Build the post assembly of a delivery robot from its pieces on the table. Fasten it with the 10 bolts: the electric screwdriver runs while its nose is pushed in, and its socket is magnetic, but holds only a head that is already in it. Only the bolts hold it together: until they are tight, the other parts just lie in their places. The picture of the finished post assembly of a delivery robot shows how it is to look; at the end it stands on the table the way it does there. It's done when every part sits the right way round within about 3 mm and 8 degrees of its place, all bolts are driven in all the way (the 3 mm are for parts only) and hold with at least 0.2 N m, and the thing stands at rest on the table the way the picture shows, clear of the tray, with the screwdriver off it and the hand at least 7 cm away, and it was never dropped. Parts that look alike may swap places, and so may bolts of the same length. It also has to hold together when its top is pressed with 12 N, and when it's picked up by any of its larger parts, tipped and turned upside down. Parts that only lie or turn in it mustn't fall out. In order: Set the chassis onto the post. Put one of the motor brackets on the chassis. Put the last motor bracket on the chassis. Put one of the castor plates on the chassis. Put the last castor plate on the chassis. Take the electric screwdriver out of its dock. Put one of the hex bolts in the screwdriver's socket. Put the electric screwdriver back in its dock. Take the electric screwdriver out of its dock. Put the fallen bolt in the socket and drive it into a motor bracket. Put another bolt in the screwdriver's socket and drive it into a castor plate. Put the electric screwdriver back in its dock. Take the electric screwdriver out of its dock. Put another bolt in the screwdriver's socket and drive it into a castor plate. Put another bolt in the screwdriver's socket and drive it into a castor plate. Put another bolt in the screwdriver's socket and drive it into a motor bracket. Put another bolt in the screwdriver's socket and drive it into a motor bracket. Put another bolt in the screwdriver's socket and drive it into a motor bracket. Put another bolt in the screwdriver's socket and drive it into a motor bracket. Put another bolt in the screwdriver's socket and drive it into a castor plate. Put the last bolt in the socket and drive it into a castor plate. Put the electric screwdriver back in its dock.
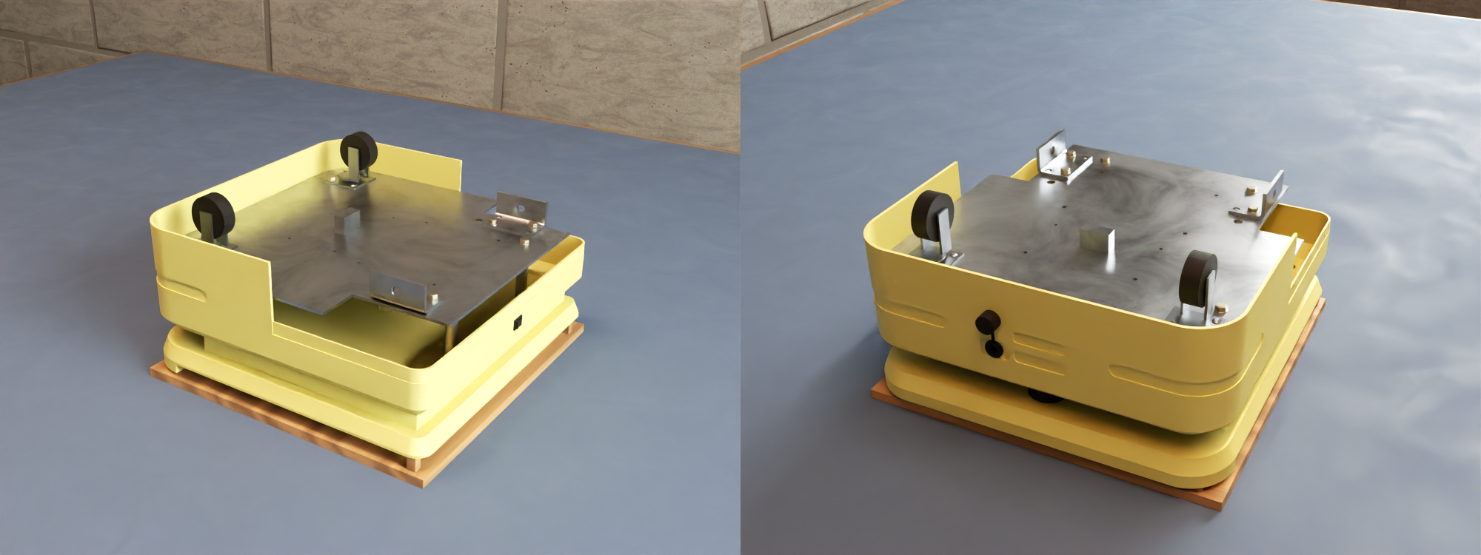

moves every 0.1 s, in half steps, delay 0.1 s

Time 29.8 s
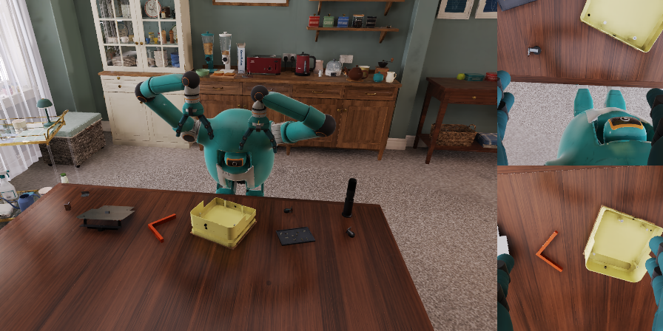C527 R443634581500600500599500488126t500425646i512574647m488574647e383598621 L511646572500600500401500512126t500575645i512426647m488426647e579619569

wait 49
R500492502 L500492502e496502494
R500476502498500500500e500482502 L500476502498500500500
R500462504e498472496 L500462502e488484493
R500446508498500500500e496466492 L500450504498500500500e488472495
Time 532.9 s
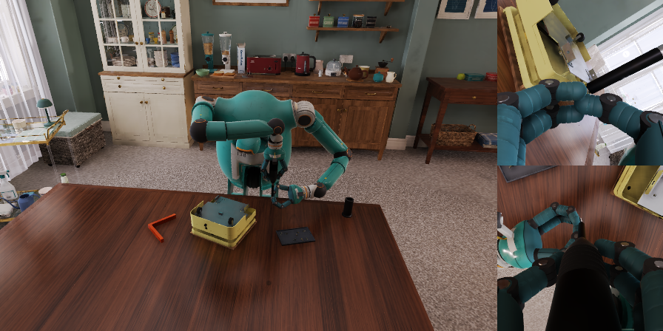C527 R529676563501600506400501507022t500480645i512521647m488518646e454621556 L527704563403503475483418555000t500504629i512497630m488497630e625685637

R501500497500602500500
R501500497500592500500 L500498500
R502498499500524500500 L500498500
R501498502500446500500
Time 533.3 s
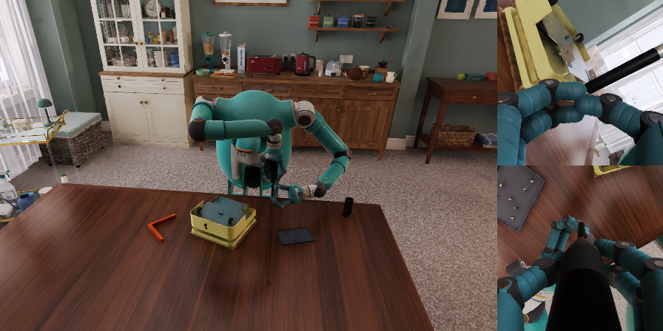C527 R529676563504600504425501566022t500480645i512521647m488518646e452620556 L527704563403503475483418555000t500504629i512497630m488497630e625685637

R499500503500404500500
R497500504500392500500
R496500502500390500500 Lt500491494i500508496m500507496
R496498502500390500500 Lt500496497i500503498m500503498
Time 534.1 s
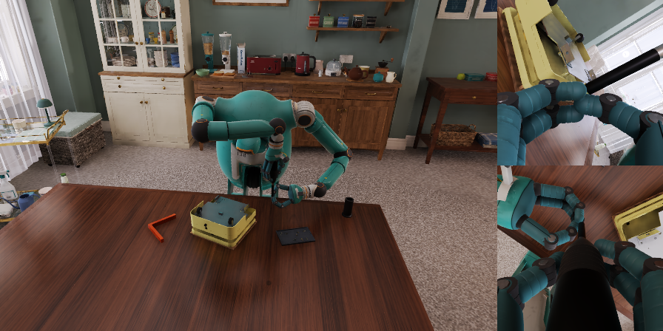C527 R528676563497600505423501437022t500480645i512521647m488518646e455621556 L527704563403503475483418555000t500503628i512497630m488497630e625685637

R503498501500596500500
R502498499500608500500e490506498
R504500498500610500500
R504500498500610500500
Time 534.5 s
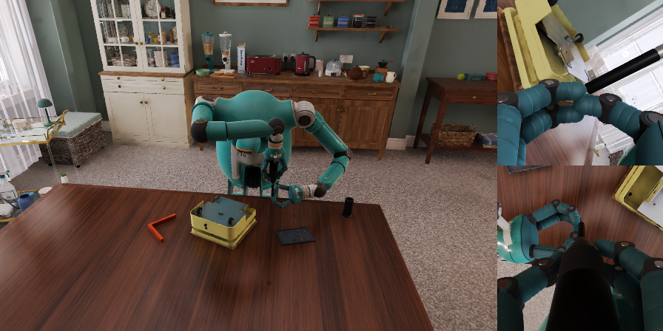C527 R529676563501600505400501502022t500480645i512521647m488517646e454621556 L527704563403503475484418555000t500503628i512497630m488497630e625685637

R503498496500606500500 Lt500491494i500508495m500507496
R503500496500594500500
R500500500500526500500 Lt500498499i500502499m500502499
R499500503500444500500 L500498500t500501500i500501499m500500501
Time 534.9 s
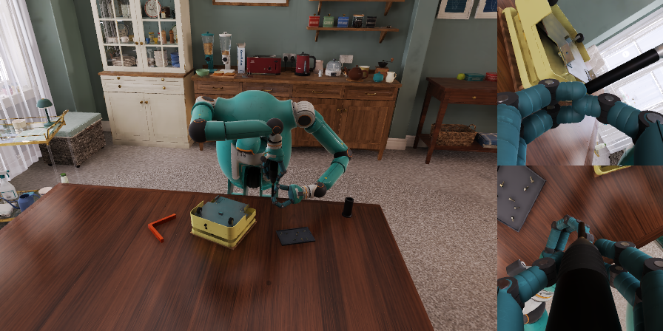C527 R529676563504600503425501566022t500480645i512521647m488518646e452620556 L527704563403503475484418555000t500502628i512497630m488497629e625685637

R499500503500404500500
R497500504500398500500 L498498501t500499499i500502499m500502499
R497500504500432500500 Lt500492494i500508495m500507495
hold
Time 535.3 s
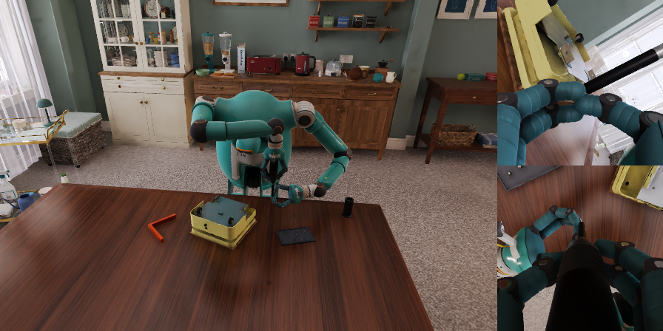C527 R529676563501600505400501506022t500480645i512521647m488518646e453621556 L527704563403503475483418555000t500503629i512496630m488497630e626684637

R500500500500496500500 Lt500492495i500509496m500507496
hold
hold
hold
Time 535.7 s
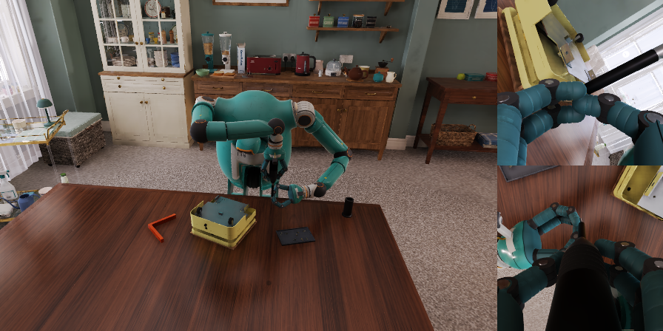C527 R529676563500600505400500501022t500480645i512521647m488518646e454621556 L527704563403503475483418555000t500502629i512497631m488498630e626685637

Lt500494495i500507496m500505497
L500500500t500495497i500506497m500504498
L500502500t500496497i500505497m500503498
L500506500t500497498i500504498m500503499
R501498502 L499514498m500502499
L499520498t500497498
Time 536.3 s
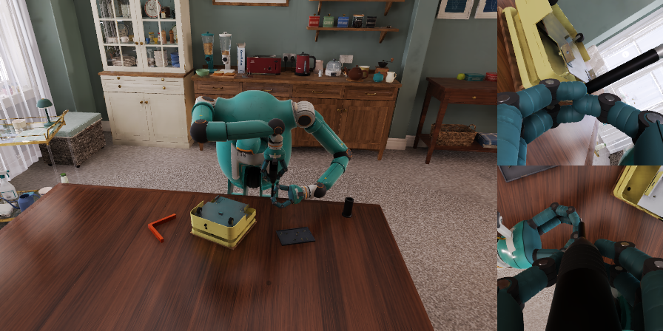C527 R529677563500600505400500502022t500480645i512521647m488518646e454621556 L527705563403503475484418555000t500503629i512497631m488497630e625685637

L500516500t500502500i500498500m500499500
L500506500
hold
Lt500500499i500501499m500501499
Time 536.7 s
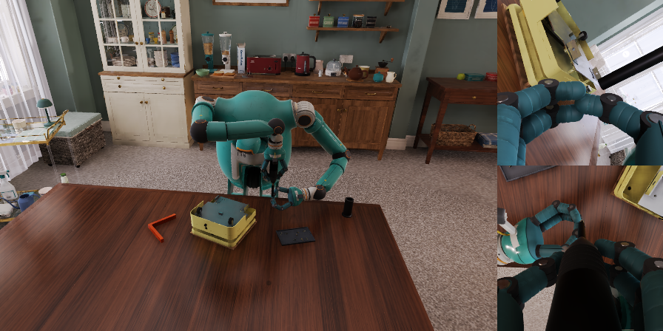C527 R529676564501600505400500502022t500480645i512521647m488517646e454621556 L527707563403503475484418555000t500504629i512496631m488496631e624686638

Lt500496499i500504499m500503499
Lt500499499i500502499m500501499
Lt500499500
Lt500501500i500500499
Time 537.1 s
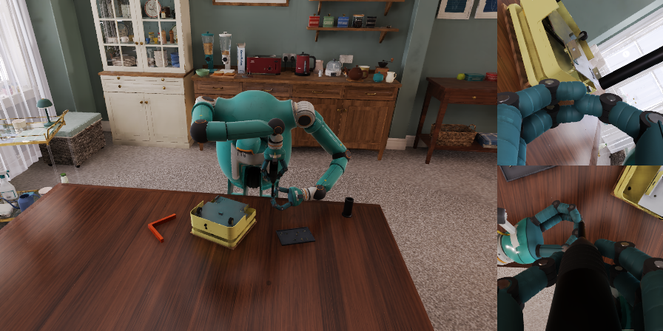C527 R529676564501600505400501502022t500480645i512521647m488517646e454621556 L527707563403503475483418555000t500504629i512497631m488497630e624686638

L500500496t500499499i500501499
L501500493t500498499m500502499
L499500494i500502499
L499500494t500497499
